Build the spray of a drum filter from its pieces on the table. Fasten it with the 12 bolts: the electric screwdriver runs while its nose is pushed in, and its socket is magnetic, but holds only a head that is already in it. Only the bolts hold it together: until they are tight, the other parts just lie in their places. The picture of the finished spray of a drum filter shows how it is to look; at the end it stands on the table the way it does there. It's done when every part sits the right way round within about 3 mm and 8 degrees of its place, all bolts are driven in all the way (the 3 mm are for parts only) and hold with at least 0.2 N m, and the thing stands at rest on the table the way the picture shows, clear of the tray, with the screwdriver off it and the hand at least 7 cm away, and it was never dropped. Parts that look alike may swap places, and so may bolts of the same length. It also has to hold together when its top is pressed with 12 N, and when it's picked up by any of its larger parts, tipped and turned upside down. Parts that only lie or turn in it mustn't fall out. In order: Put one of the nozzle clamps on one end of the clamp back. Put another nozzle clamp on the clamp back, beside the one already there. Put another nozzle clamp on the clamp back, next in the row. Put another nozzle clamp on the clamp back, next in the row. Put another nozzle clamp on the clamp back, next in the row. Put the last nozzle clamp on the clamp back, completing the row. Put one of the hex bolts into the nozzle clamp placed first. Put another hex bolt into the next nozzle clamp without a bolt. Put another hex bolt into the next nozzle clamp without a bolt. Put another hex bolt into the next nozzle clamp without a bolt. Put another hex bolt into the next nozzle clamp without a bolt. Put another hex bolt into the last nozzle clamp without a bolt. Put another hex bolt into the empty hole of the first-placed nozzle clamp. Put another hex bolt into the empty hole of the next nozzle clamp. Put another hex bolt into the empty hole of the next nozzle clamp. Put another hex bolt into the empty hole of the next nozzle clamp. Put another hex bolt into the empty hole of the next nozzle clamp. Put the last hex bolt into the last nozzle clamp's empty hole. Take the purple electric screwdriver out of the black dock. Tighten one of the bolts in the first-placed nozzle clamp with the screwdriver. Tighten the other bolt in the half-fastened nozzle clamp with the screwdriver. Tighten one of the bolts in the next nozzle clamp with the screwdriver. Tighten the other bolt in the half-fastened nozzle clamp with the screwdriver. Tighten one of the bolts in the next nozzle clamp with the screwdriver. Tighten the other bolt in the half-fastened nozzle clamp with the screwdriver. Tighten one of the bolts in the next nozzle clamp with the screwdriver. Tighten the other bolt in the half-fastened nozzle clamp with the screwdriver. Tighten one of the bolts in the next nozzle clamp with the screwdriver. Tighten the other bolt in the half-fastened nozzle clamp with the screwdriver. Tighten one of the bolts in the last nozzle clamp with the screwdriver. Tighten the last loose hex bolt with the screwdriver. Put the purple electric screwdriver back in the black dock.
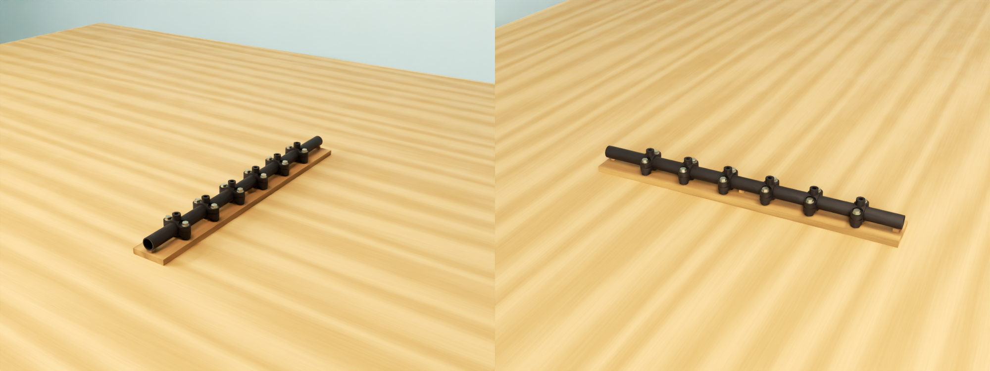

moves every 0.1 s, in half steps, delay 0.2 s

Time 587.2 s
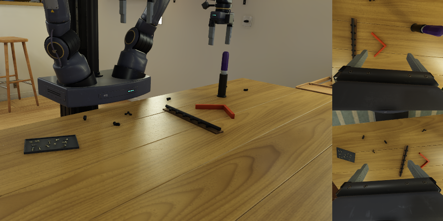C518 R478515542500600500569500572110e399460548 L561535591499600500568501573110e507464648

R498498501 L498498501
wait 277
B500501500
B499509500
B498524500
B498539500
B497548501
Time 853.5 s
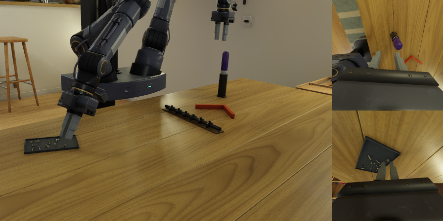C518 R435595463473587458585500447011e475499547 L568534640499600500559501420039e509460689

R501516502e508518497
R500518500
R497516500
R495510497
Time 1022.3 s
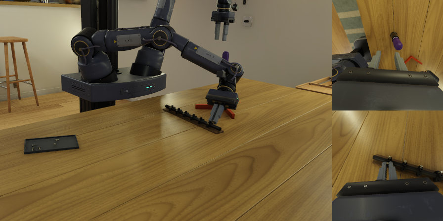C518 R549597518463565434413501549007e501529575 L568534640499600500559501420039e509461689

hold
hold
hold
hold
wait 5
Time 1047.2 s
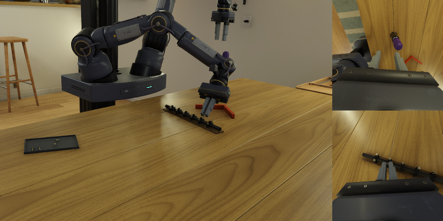C518 R542594527463565433412499548006e498515578 L568534640499600500559501420039e509461689

hold
R497502500
hold
hold
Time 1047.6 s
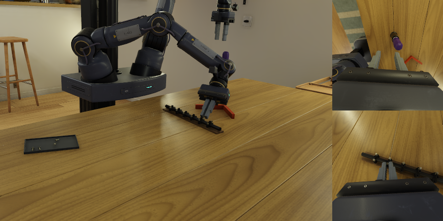C518 R542595527463565433412499548006e498516578 L568534640499600500559501420039e509461689

hold
hold
hold
hold
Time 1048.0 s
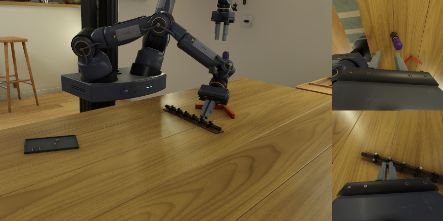C518 R542595527463565433412499548006e498516578 L568534640499600500559501420039e509461689

hold
hold
hold
R498500501
R498502501
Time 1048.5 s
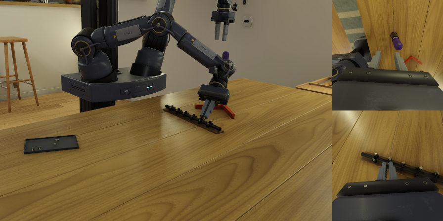C518 R542595527463565433412499548006e498516578 L568534640499600500559501420039e509461689

R497504500
R499504498
R499504498
hold
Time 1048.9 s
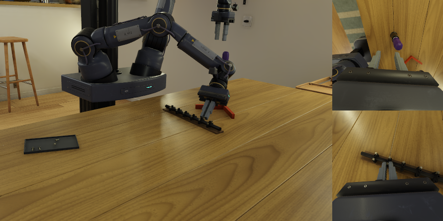C518 R542596527463565433412499548006e499517578 L568534640499600500559501420039e509461689

R497498500
hold
hold
hold
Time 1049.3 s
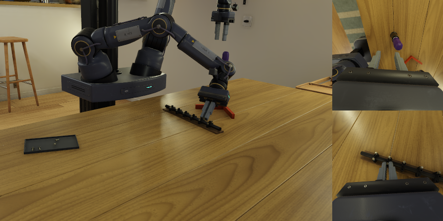C518 R542597527463565433412499548006e499517578 L568534640499600500559501420039e509461689

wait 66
R497498500500500500514
R497498500500500500505
hold
hold
hold
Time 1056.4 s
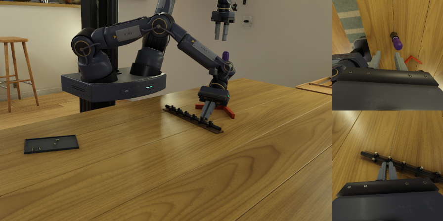C518 R542596527463565433412499548006e499517578 L568534640499600500559501420039e509461689

hold
hold
R498494501
R500488503
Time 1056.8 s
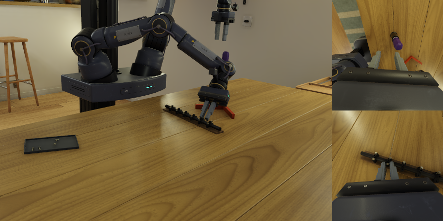C518 R542596527463565433412499548011e499517578 L568534640499600500559501420039e509461689

R499480506
R498474507
R488474501502500499500
R473478491
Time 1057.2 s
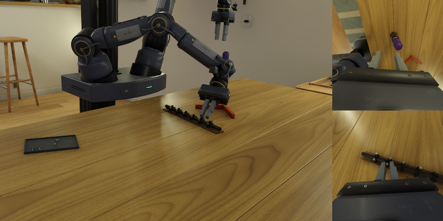C518 R543593528463565433412499548011e498514579 L568534640499600500559501420039e509461689

R449482477508500494500
R426488464515500491500
R410494456523500487500
R406498457527498486500
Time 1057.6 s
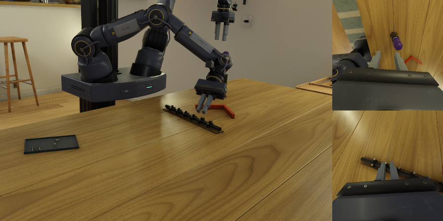C518 R535589525465569436412500548011e491501574 L568534640499600500559501420039e509461689

R410496459529498485500
R411496458530498484500
R412498459530498484500
R411500458529498485500
